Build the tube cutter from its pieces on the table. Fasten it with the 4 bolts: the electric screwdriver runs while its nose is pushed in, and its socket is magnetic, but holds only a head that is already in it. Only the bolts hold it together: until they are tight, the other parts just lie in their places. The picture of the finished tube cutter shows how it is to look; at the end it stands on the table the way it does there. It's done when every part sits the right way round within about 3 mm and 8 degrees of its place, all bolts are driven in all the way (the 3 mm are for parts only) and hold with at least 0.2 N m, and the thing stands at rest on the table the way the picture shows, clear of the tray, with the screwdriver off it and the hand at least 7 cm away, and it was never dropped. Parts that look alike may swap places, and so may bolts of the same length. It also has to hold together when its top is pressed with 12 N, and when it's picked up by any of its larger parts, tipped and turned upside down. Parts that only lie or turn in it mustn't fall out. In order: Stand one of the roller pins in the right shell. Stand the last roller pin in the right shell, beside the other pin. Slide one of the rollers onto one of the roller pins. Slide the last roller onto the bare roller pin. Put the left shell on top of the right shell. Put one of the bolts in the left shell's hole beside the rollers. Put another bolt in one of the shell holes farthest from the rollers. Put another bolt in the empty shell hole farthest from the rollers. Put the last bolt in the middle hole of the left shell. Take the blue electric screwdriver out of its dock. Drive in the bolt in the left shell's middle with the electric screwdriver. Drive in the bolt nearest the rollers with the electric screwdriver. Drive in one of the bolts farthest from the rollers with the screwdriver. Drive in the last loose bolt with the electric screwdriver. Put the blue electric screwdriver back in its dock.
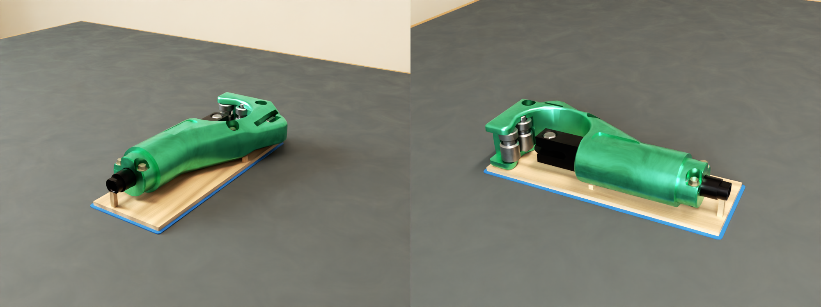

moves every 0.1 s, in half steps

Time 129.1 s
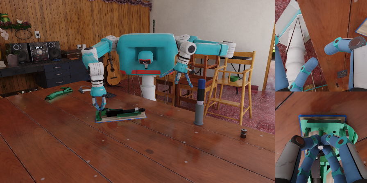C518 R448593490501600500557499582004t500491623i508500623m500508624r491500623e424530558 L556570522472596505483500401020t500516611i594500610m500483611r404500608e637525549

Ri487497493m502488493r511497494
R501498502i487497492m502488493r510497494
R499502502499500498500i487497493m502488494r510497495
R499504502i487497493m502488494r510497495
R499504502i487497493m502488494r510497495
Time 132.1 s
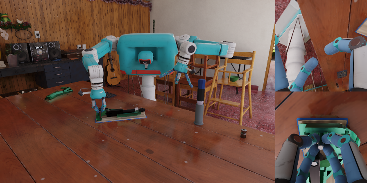C518 R447597490502600500557499582011t500487623i511500623m500512623r487500622e424532559 L556570522472596505483500401020t500516611i594500610m500483611r404500608e637525549

Rt500491500m500510500r491500501
hold
hold
hold
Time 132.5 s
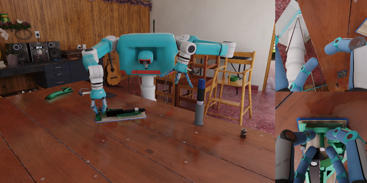C518 R447597490502600500557499582029t500479623i521500623m500521623r479500623e424532559 L556570522472596505483500401020t500516611i594500610m500483611r404500608e637525549

hold
R501496504
hold
hold
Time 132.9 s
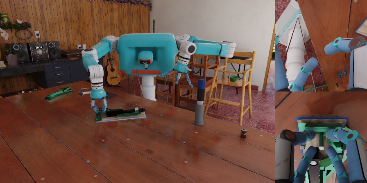C518 R447597491502600500557499582030t500479623i521500623m500522623r479500623e424532559 L556570522472596505483500401020t500516611i594500610m500483611r404500608e637525549

hold
hold
hold
hold
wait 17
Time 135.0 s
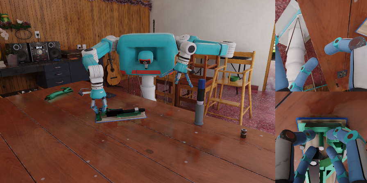C518 R447597491502600500557499582030t500479623i521500623m500522623r479500623e424532559 L556570522472596505483500401020t500516611i594500610m500483611r404500608e637525549

hold
hold
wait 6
R501486502
R501470502
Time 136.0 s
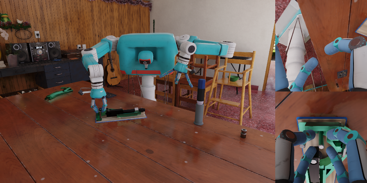C518 R447595491502600500557499582030t500479623i521500623m500522623r479500623e424532559 L556570522472596505483500401020t500516611i594500610m500483611r404500608e637525549

R501452502
R501440504
R501444502
R502460501
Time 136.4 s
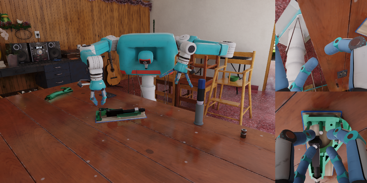C518 R447584491502600499557499582030t500479623i521500623m500522623r479500623e421526559 L556570523472596505483500401020t500516611i594500610m500483611r404500608e637525549

R500476500
hold
R501496502
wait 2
B503500500
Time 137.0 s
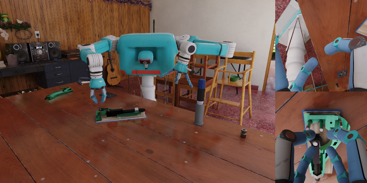C518 R448582491502600500557499582030t500479623i521500623m500522623r479500623e421525558 L556570522472596505483500401020t500516611i594500610m500483611r404500608e637525549

B511500500
B520500500
B521500500
B512500500
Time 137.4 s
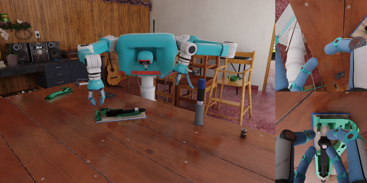C518 R446583483502600500557499582030t500479623i521500623m500522623r479500623e420525551 L554571515472596505483501401020t500516611i594500610m500483611r404500608e636525542

R498492509 L498494507 B503500495
R488490516499502498500 L492492507498502501500 B501500485
R470498517500506500500 L477496494500506500500 B501500472
R454504522502508499500 L463500486500510500500 B500499460
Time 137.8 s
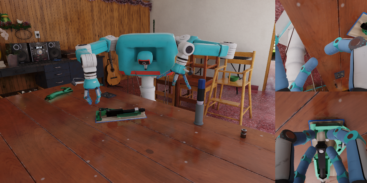C518 R438582488502600500562499578030t500479623i521500623m500522623r479500623e414525556 L548570513472596507477500403020t500516611i594500610m500483611r404500608e630525534

R451498531500510500500 L460498491500510500500 B500499451
R460492533500508500500 L465496500500508500500 B500497445
R465496529500508500500 L467496501500508500500 B500494439
R466498525499506498500 L466498499500506500500 B500492433
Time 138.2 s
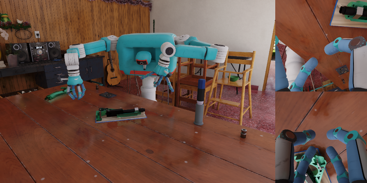C518 R410582510502600499579499562030t500479623i521500623m500522623r479500623e397525582 L522570509474596514455501411020t500516611i594500610m500483611r404500608e607527513

R468498526500506500500 L468496503498506501500 B500490428
R476496526500504500500 L473496508 B499487428
R484496517 L484498509500502500500 B499484431
R492498507 L492498509 B498481433
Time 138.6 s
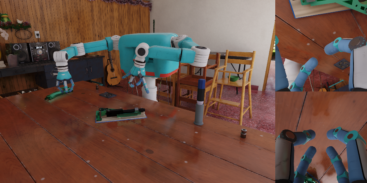C518 R386582539502600498591499542030t500479623i521500623m500522623r479500623e389525615 L495570510478596519435500424020t500516611i594500610m500483611r404500608e574528493

R494498500 L496496507500498500500 B498478439
R498496494500498500500 L502496506500496500500 B497475442
R498496492500496500500 L504498505500496500500 B496472448
R503496489500494500500 L509496504500496500500 B496470452
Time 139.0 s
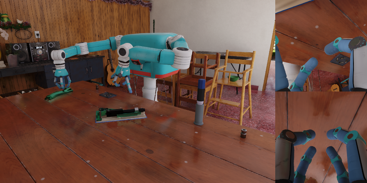C518 R372583565502600498597498523030t500479623i521500623m500522623r479500623e392525635 L474570517482596523422501437020t500516611i594500610m500483611r404500608e552528483

R503496489 L511496503500496500500 B497468457
R502496485501496502500 L511496501500496500500 B498466467
R506496471501492502500 L517498495500494500500 B499465478
R513496461500492500500 L528496490500492500500
